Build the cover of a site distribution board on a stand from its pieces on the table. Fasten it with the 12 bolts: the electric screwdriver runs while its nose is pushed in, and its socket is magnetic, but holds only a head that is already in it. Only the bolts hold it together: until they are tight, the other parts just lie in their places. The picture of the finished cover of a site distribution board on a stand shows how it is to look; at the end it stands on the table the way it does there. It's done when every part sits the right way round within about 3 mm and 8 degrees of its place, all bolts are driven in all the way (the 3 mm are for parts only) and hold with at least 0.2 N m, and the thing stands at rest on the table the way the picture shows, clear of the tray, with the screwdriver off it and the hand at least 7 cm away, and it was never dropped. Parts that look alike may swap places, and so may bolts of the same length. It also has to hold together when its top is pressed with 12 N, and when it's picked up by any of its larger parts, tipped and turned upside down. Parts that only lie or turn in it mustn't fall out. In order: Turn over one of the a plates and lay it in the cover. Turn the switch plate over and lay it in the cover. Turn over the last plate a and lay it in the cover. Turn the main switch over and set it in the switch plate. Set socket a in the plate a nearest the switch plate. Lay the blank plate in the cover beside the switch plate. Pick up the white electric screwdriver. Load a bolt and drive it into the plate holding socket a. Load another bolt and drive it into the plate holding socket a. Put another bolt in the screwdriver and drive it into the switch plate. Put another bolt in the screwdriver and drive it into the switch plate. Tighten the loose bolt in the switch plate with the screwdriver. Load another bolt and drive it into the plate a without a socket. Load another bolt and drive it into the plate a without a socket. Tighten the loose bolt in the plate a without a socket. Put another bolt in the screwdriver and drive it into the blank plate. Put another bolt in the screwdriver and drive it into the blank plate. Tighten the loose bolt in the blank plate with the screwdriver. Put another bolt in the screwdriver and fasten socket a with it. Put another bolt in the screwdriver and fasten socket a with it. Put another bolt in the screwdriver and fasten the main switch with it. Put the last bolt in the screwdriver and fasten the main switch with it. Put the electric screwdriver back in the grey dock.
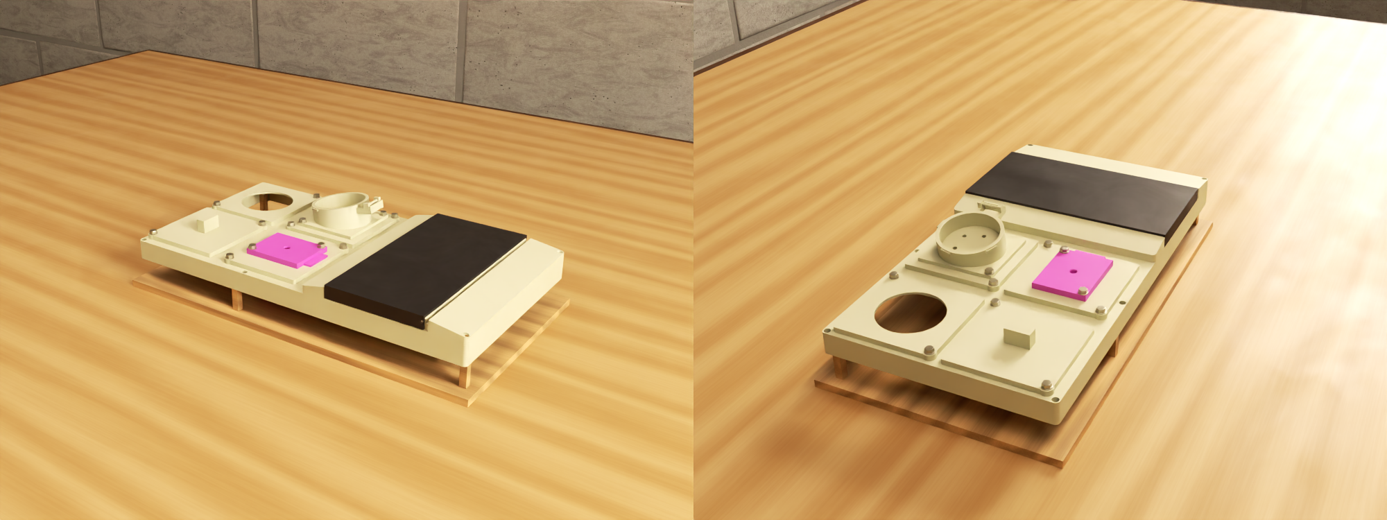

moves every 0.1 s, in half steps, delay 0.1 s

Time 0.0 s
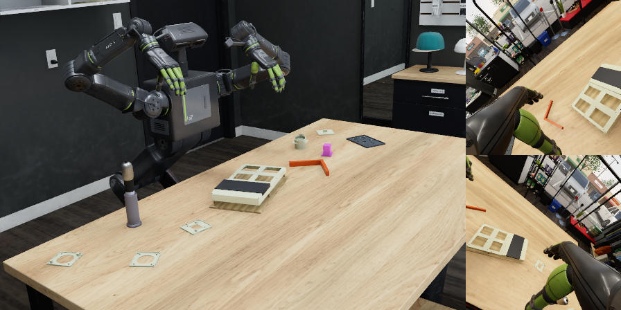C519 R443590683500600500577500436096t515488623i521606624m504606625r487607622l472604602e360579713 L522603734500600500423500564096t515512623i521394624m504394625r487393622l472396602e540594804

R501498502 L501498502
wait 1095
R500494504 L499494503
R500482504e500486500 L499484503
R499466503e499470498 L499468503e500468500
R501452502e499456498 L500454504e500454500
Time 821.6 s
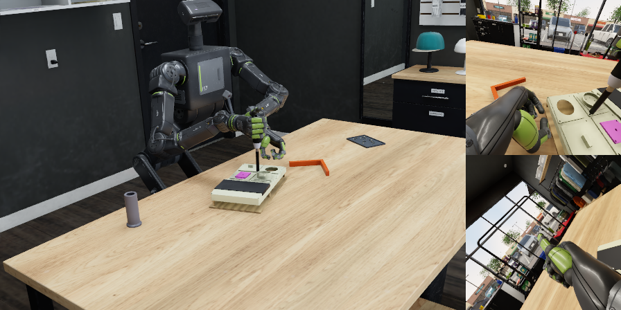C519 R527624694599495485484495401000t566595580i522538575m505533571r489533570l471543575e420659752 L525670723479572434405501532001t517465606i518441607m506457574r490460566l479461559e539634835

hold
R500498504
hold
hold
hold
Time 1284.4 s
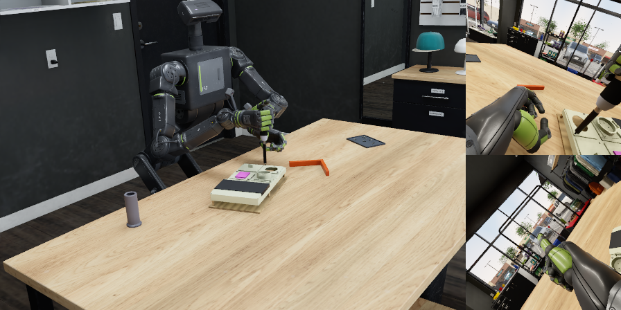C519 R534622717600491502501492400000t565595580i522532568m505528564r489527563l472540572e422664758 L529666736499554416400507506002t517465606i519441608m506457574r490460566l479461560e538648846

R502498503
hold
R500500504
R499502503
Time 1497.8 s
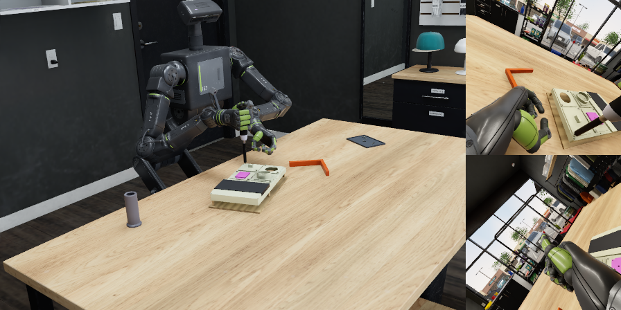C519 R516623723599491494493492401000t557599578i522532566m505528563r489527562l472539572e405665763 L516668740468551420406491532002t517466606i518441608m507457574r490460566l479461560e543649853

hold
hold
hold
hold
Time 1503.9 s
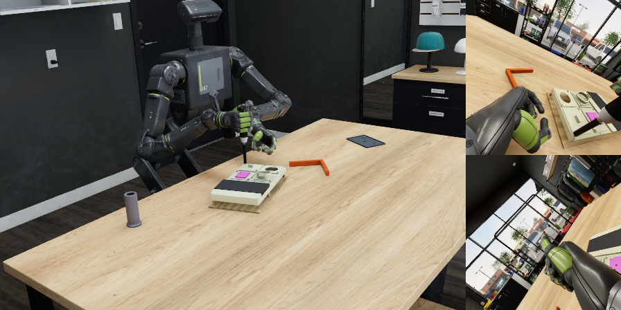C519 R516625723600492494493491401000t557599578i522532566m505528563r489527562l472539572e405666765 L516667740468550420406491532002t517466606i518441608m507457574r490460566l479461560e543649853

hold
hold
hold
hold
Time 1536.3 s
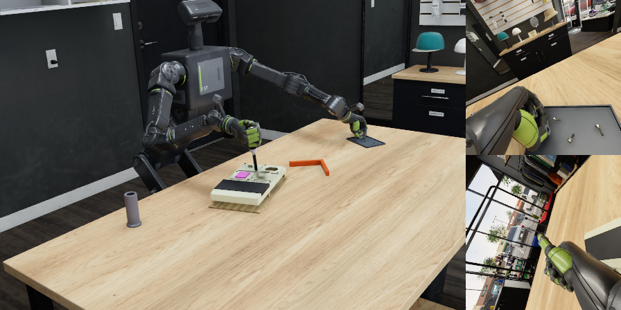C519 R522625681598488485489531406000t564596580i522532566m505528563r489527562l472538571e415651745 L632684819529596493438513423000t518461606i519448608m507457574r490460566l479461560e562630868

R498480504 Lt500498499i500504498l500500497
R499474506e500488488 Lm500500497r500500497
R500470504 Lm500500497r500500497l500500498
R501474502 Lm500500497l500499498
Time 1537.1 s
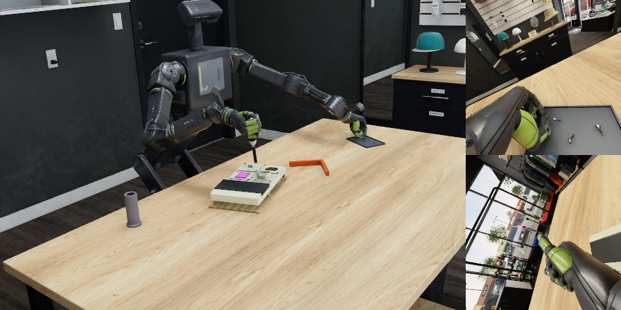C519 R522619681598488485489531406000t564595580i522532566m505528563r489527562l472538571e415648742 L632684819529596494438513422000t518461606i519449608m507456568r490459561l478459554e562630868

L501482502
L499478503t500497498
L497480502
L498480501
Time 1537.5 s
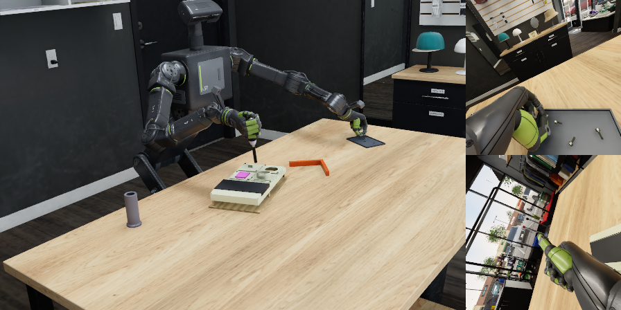C519 R522619681598489485489531406000t564595580i522532566m505528563r489527562l472538571e415648742 L632680819529596494438513422000t518461606i519449608m507456568r490459560l478459554e563628868

L499484503
hold
L499496503
hold
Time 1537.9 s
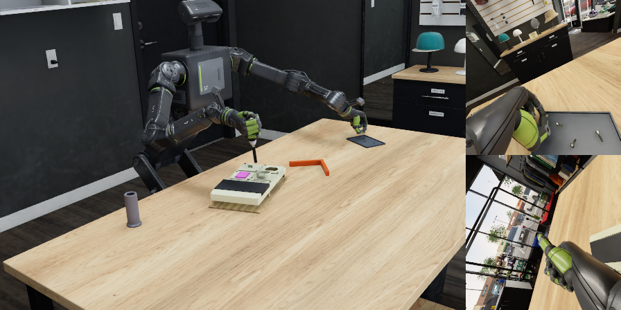C519 R522619681598488485489531406000t564595580i522532566m505528563r489527562l472538571e415648742 L632678819529596494438513422000t518461606i519449608m507456568r490459560l478459554e564627869

hold
Li501502498
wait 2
R501496502 L497498502
R509494504504500500500 L491498496499502498500
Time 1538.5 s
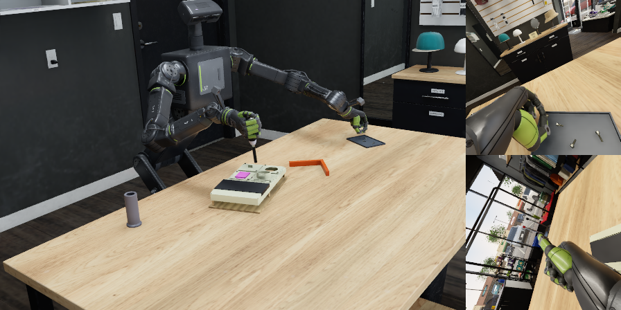C519 R522618681598488485489531406000t564595580i522532566m505528563r489527562l472538571e415648742 L632678819529596494438513422000t518461606i520448608m507456567r490459560l478459554e564627869

R522490505510498496500 L482496490497506499500i500503499
R544486506516494492500 L468496478493510500500
R564480508521490489500e557484486 L455494464489514497500
R575474508527488486500 L446494454486520497500
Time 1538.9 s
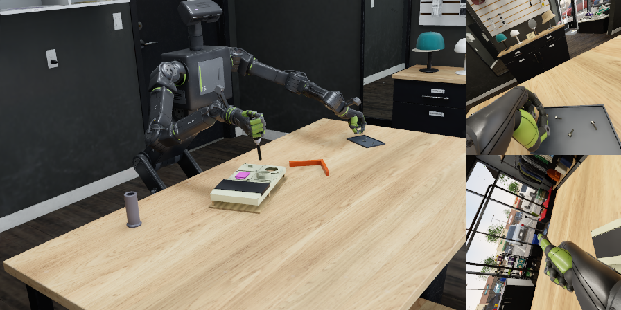C519 R529617682598485487494540409000t564595580i522532566m505528563r489527562l472538571e424646741 L627678815529595488434511426000t518461606i519448608m507456567r490459560l478459554e564629872

R582472508531486486500 L440494445485522495500e497510511
R579474510529486487500 L438490442483524496500
R568476512525490487500 L436490441485524498500
R547482508518494491500 L438488444485524498500
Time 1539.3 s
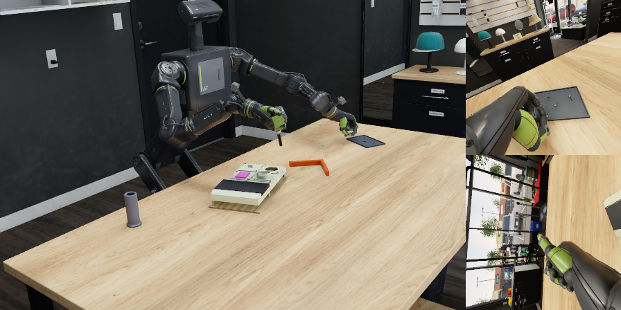C519 R544612684597477492506556418000t564595580i522532566m505528563r489527562l472538571e436642740 L616677803529592475424506435000t518461606i519448608m507456567r490459560l478459554e563631874

R529486506511494495500 L436484441483524496500
R511492503506498499500 L435488444483522496500e495508491
R502496503 L434492442483524496500
R499496503501500502500 L436488441483524496500
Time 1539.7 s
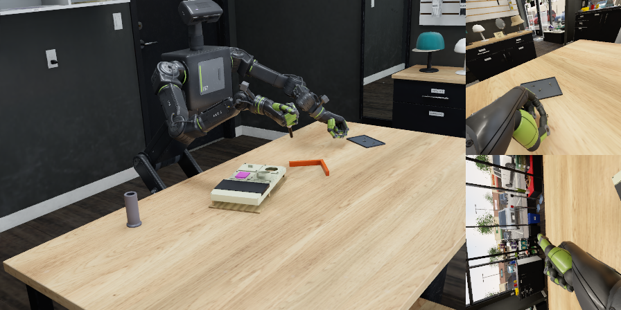C519 R552610685596473493512564424000t564595580i522532566m505528563r489527562l472538571e444640740 L600674788525587458413501451000t518461606i519448608m507456567r490459560l478459554e562634873

L436486441483524496500
L441488442483524496500e492506484
L441492442483524496500
L437490440483524496500
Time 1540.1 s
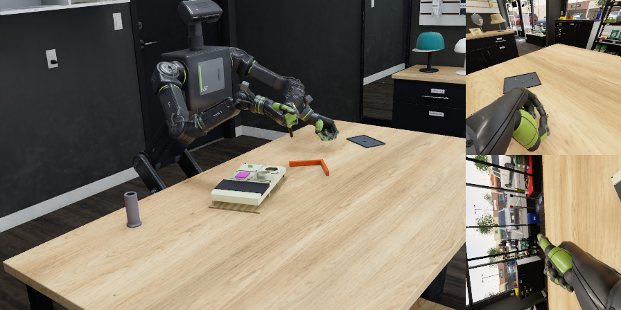C519 R552610685596473493512564424000t564595580i522532566m505528563r489527562l472538571e444640740 L588672776520581445406500465000t517461606i519449608m507456567r490459560l478459554e560636870

L435492439483524496500e485510476
L434490442483524496500
L433488445483524496500
L437492447483524496500i500502499e486510478
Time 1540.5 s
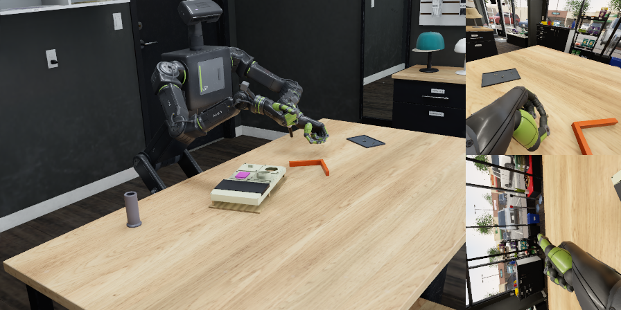C519 R552610685596473493512564424000t564595580i522532566m505528563r489527562l472538571e444640740 L572670760510573432401500485000t517461606i519449608m507456567r490459560l478459554e556639864

L441492447483524496500
L443490446483524496500
L440490445483524496500e480508472
L444492450486520497500
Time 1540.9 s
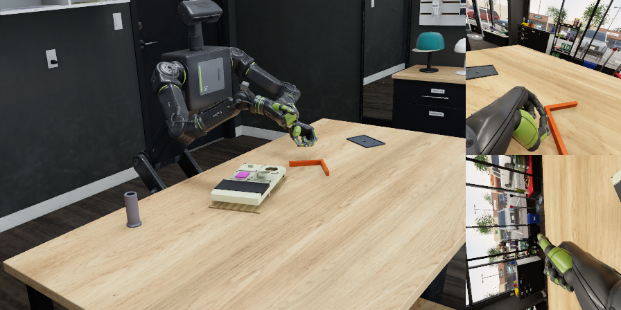C519 R552610685596473493512564424000t564595580i522532566m505528563r489527562l472538571e444640740 L560668749500565424400502501000t517461606i519449608m507456567r490459560l478459554e554641860

L452492459489518497500
L468494475492512498500
L480494486493508500500
L491496496
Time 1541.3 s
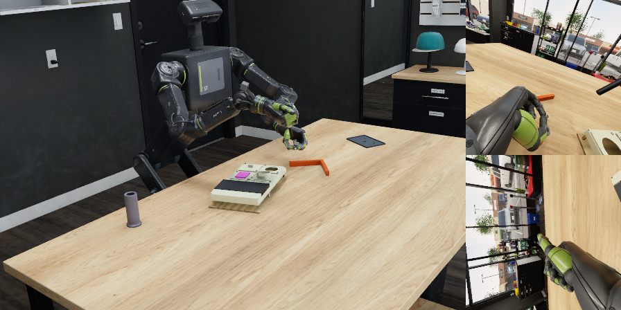C519 R552610684596473493512564424000t564595580i522532566m505528563r489527562l472538571e444640740 L550667739491558419401505514000t517461606i519449608m507456567r490459560l478459554e550642855

hold
hold
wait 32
R500500507
R502504511500498500500 L499498503499502506500e504492500
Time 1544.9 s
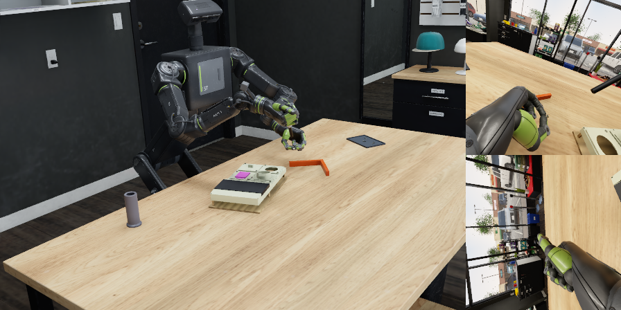C519 R552610685596473493512564424000t564595580i522532566m505528563r489527562l472538571e444640740 L549667738490557419401504515000t517461606i519449608m507456567r490459560l478459554e549643855

R504512521501496497500 L501498502499504514500
R506522536500494496500 L504498502499508522500
R509532549499494494500e490534518 L504498502497510525500
R509534553499492491500 L504498502497508525500
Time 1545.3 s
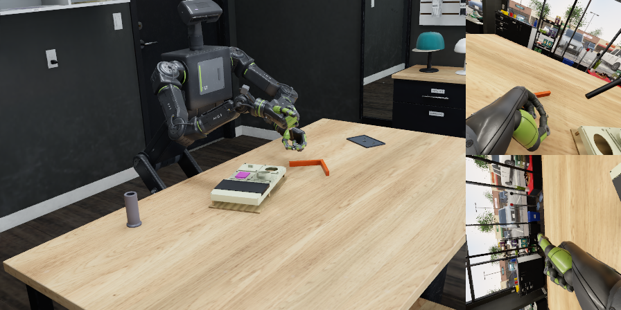C519 R553613689596471496516563424000t564595580i522532566m505528563r489527562l472538571e443643742 L548667738482555419402495519000t517461606i519449608m507456567r490459560l478459554e551641856

R510534555499492491500 L501498502497508523500
R510532550499494494500 L501498502498506515500
R506528541498496497500 L502498503500502507500
R504520530499496498500
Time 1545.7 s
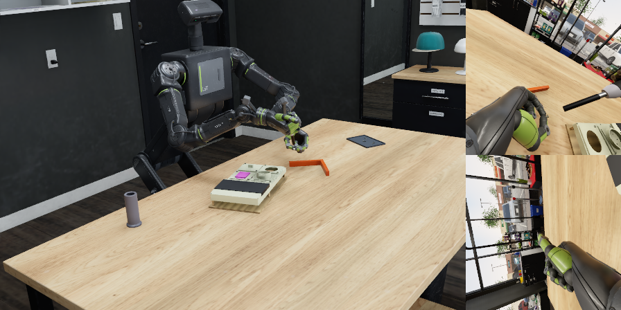C519 R555622701594465501523561424000t564595580i522532566m505528563r489527562l472538571e441653749 L548667738468549419405479524000t517461606i519449608m507456567r490459560l478459554e553641858

R501512521
R501508513
hold
R500498504
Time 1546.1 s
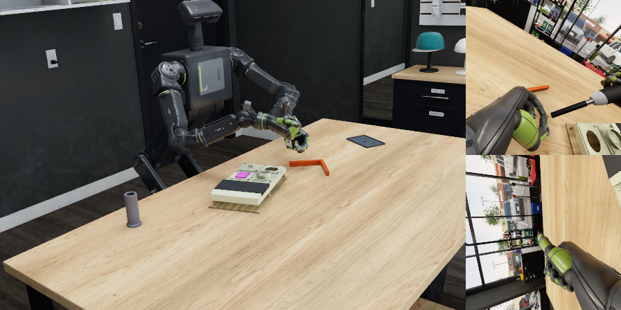C519 R555625704594465503525560424000t564595580i522532566m505528563r489527562l472538571e440655751 L549667738468550419405479524000t517461606i519449608m507456567r490459560l478459554e553641858

hold
hold
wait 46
L498496501498496497500t501497499
L496494500496492493500
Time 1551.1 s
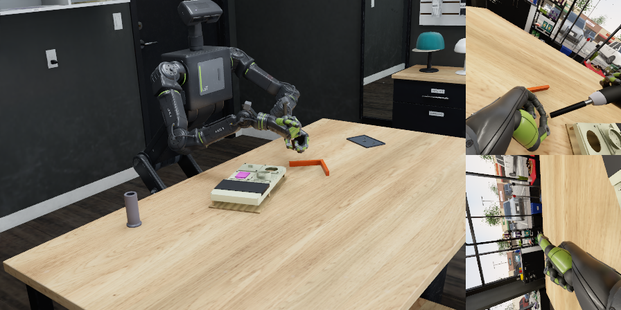C519 R555626704594465503525560424000t564595580i522532566m505528563r489527562l472538571e440655751 L549667738469550419405479524000t517461606i519449608m507456567r490459560l478459554e553641858

L496494500498492492500t501497498
L498492501498492492500
hold
L497496499499498498500
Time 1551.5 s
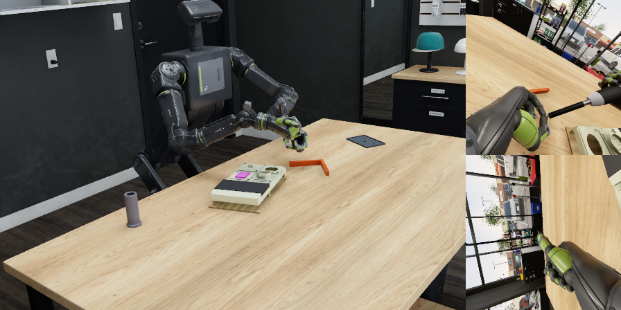C519 R555626704594465503525560424000t564595580i522532566m505528563r489527562l472538571e440655751 L548666737476550416403485519000t518461606i519448608m507456567r490459560l478459554e551643857

hold
L498496501
R500496504
L499494503
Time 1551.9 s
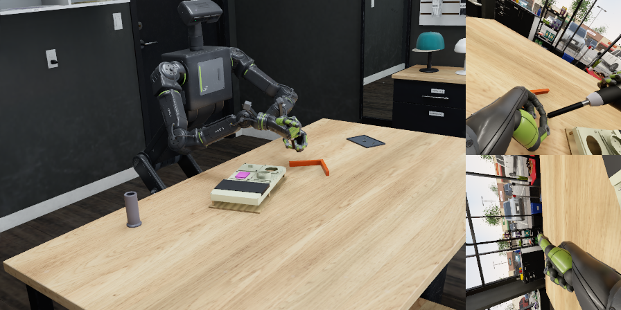C519 R555626704594465503525560424000t564595580i522532566m505528563r489527562l472538571e440655751 L548666737477550416403485518000t518461606i519448608m507456567r490459560l478459554e550643856

hold
L501494502
L500494500
L497496499
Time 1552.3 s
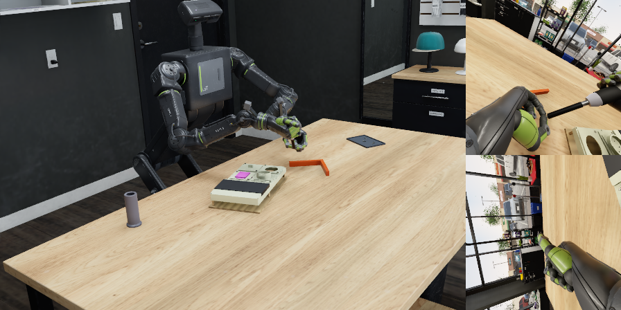C519 R555626704594465503525560424000t564595580i522531566m505528563r489527562l472538571e440655751 L548665737477550416403485518000t518461606i519448609m507456567r490459560l478459554e551643856

hold
hold
Lt501498499
L500500504
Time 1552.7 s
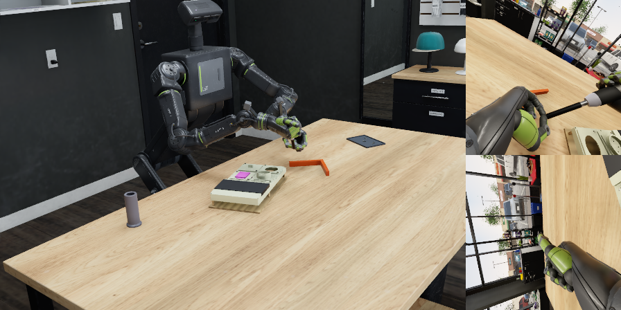C519 R555626704594465503525560424000t564595580i522531566m505528563r489527562l472538571e440655751 L548665737477550416403485518000t518461605i519448609m507456567r490459560l478459554e550643856

L502502508
R499496503502502499500 L502504511
Le502496503
hold
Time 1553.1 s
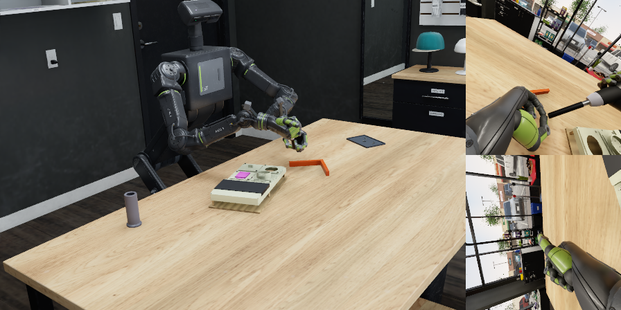C519 R555626704593464502525561424000t564595580i522532566m505528563r489527562l472538571e441655752 L548666738477550416403485518000t518461606i519448609m507456567r490459560l478459554e551643857

hold
hold
L499498503
hold
Li501503498
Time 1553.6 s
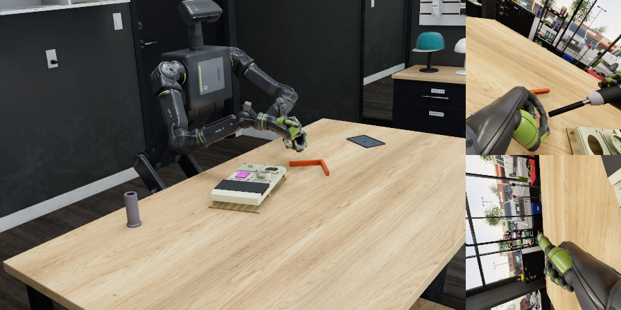C519 R555626704593464502525561424000t564595580i522532566m505528563r489527562l472538571e441655752 L548666738477550416403485518000t518461606i519448609m507456567r490459560l478459554e551643857

hold
hold
Lt500498499
hold
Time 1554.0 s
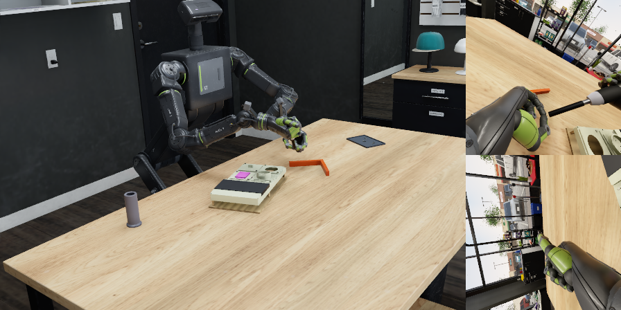C519 R555626704593464502525561424000t564595580i522532566m505528563r489527562l472538571e441655752 L548666738477550416403485518000t518461606i520448608m507456567r490459560l478459554e551643857

hold
hold
hold
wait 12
Lt500498500
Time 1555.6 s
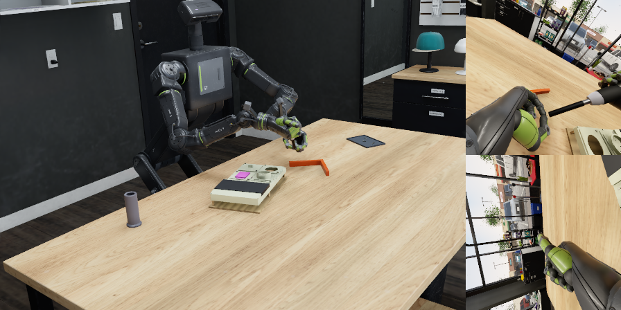C519 R555626704593464502525561424000t564595580i522532566m505528563r489527562l472538571e441655752 L548666738477550416403485518000t518461606i520448608m507456567r490459560l478459554e551643857

hold
Li500503498
hold
hold
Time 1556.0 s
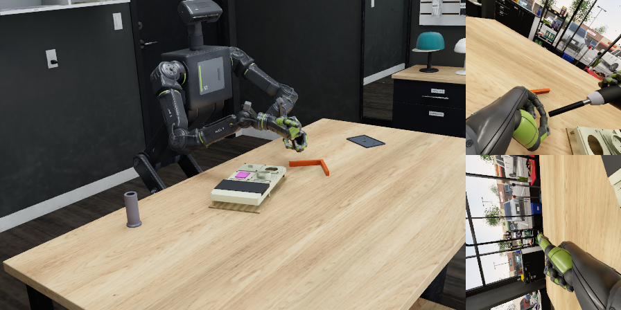C519 R555626704593464502525561424000t564595580i522532566m505528563r489527562l472538571e441655752 L548666738477550416403485518000t518461606i519449608m507456567r490459560l478459554e551643857

hold
hold
Lt501497498
hold
hold
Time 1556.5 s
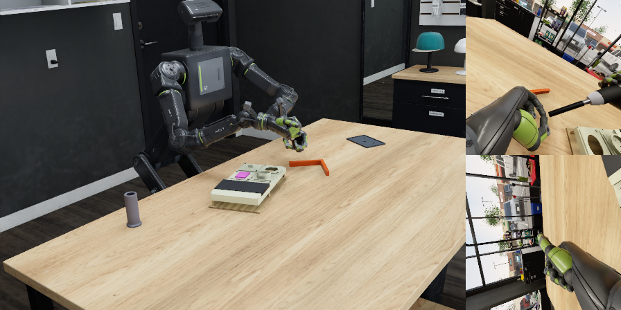C519 R555626704593464502525561424000t564595580i522532566m505528563r489527562l472538571e441655752 L548666738477550416403485518000t518461606i519449608m507456567r490459560l478459554e551643857

hold
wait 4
Lt500497498
hold
hold
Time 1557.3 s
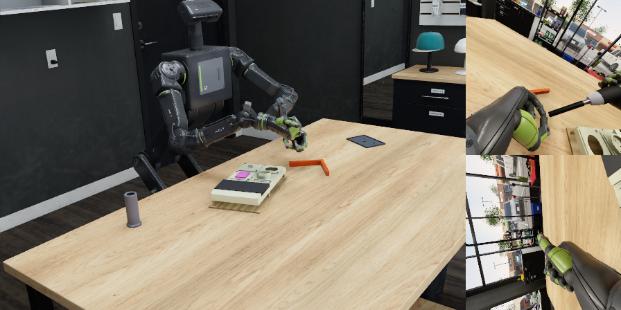C519 R555626704593464502525561424000t564595580i522532566m505528563r489527562l472538571e441655752 L548666738477550416403485518000t518461606i519449608m507456567r490459560l478459554e551643857

hold
hold
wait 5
R500492500 L501500506
R497490495 L506502513502502499500
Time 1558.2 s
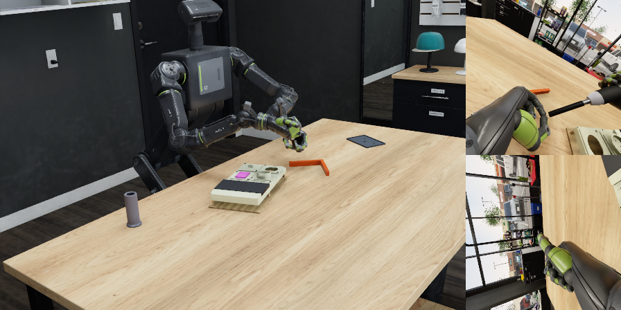C519 R555625704593464502525561424000t564595580i522532566m505528563r489527562l472538571e441655752 L548667738477550416403485518000t518461606i519449608m507456567r490459560l478459554e551643858

R495482484499500503500 L513506525504504495500
R495470473500502504500 L521508539509506492500
R494456456502506508500 L530510549514508492500e533478538
R492446444504508510500e511450460 L539508556516510488500
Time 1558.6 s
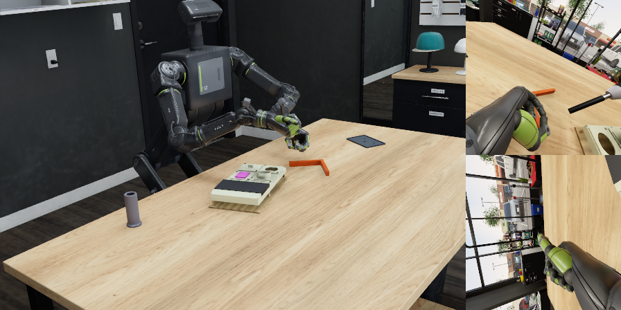C519 R555621699594466501523561424000t564596580i522532566m505528563r489527562l472538571e441652749 L552669744476555420403488521000t518461606i519449608m507456567r490459560l478459554e553642862

R489444444502508511500t497502499 L542510561518512487500
R486450447501508509500t495503499 L541510566520512487500
R491466466501508506500t495503499 L541510564520512487500
R495478480501506506500t495502499 L542512561519512486500e526464543
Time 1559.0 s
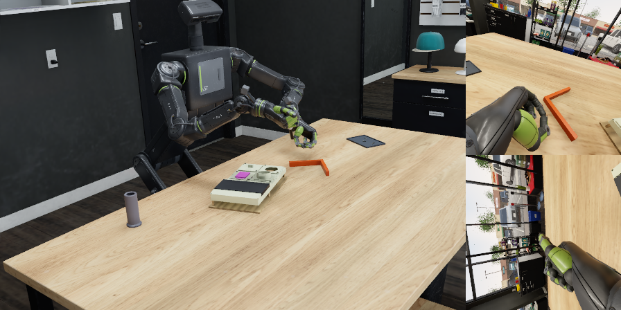C519 R552611686596472494514563424000t561598579i522532566m505528563r489527562l472538571e443641741 L562672759476569432404494529000t518461606i519449608m507456567r490459560l478459554e562634875

R498488492 L541510559518512487500
L541510559519510488500
L541510559520510487500
R499496503t499500500 L544508560519512486500e516464537
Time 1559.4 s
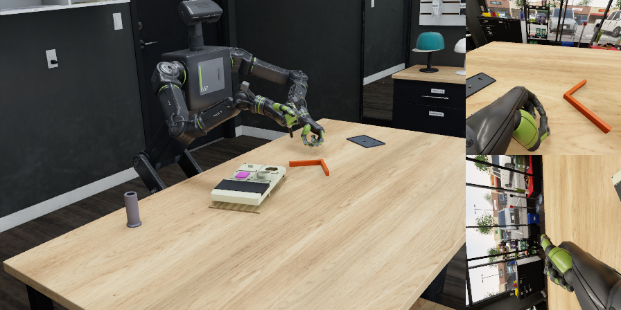C519 R552610684596474493512564424000t557599578i522532566m505528563r489527562l472538571e444640740 L571676773478580445407499536000t518461606i519449608m507456567r490459560l478459554e567627884

L543510563519512486500
L543510563518512487500
L540510562519512488500
L536512558519510488500e506474529
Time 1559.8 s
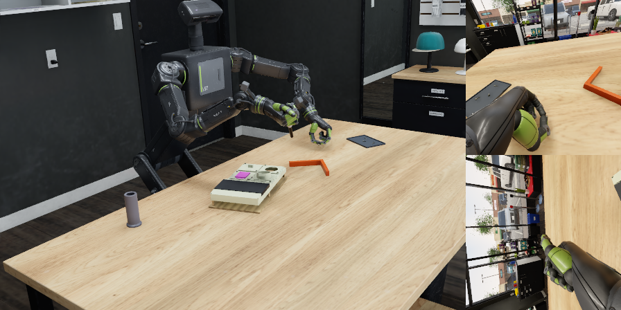C519 R552610684596473493512564424000t557599578i522532566m505528563r489527562l472538571e444640740 L580678785482588457410502543000t518461606i519449608m507456567r490459560l478459554e568622891

L528514546514508489500
L523516533511508491500
L514514519507504496500
L505514509503502498500
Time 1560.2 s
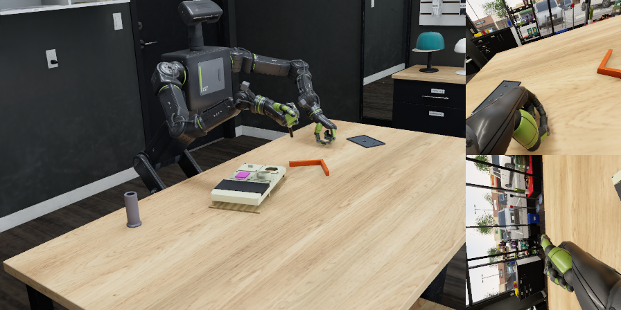C519 R552610685596473493512563424000t557599578i522532566m505528563r489527562l472538571e444640740 L587682794486593467413504549000t518461606i519449608m507456567r490459560l478459554e569618897

L499512503
L498506501
Li500502499
hold
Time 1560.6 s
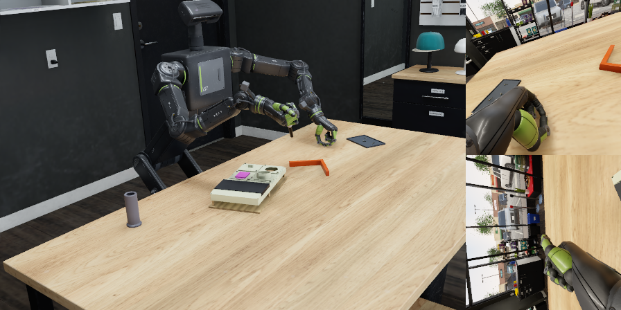C519 R552610685596473493512563424000t557599578i522532566m505528563r489527562l472538571e444640740 L587684795486594468413504550000t518461606i519449608m507456567r490459560l478459554e569619897

hold
hold
hold
hold
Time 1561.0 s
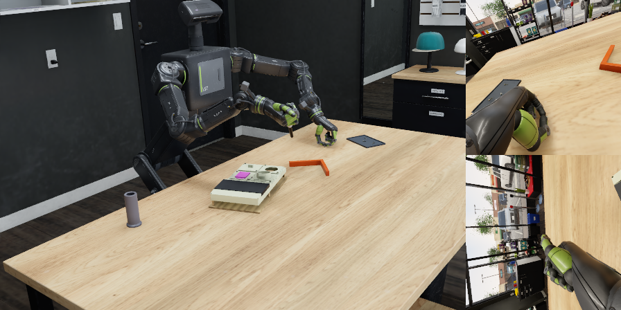C519 R552610685596473493512564424000t557599578i522532566m505528563r489527562l472538571e444640740 L587684795486594468413504550000t518461606i519448608m507456567r490459560l478459554e569619897

L496502500
L496506500t500499500i500501500
L494508501502498499500t500501500i500499500
Lt500503500i500497500
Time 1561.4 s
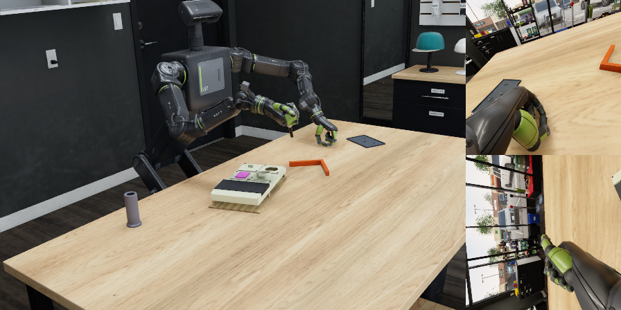C519 R552610685596473493512563424000t557599578i522532566m505528563r489527562l472538571e444640740 L587684795487594468413504549000t518461605i519447608m507456567r490459560l478459554e569619897

Lt500506501i499496500
L496502500
L498494501
L501486506t500502501i500496500m500500501r500500501l500500501
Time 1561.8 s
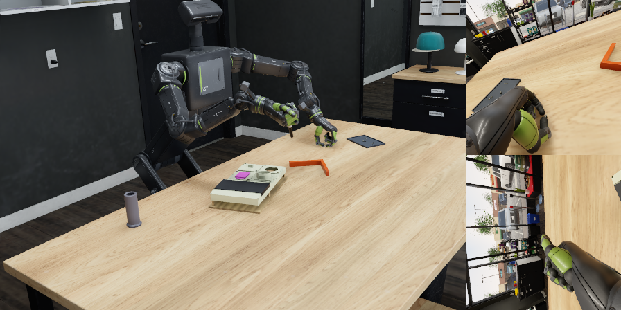C519 R552610684596474493512564424000t557599578i522532566m505528563r489527562l472538571e444640740 L587685795487594469413504549001t518466606i519444608m507456567r490459560l478459554e569620896

L503478512t500499501m500500502r500500502
L507472519i500498500m500501503r500501503l501502503
L513472525m500500505r500501503
L512478523r500500502l501501503e501480521
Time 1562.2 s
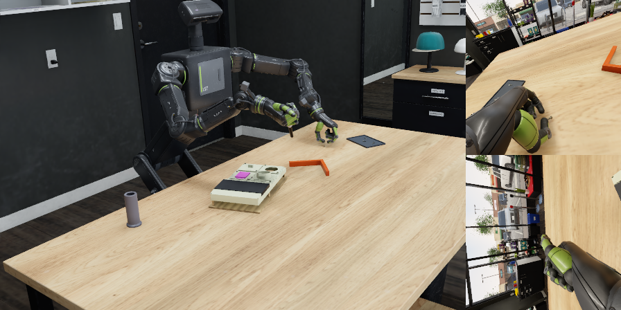C519 R552610685596473493512563424000t557599578i522532566m505528563r489527562l472538571e444640740 L588680798487594469413504549001t518465607i518441608m507457571r490460563l479461557e569617901

L509484518r500500502l500500502
L504490510m499500502r500500502
L500496504l500500501
Ll500500501
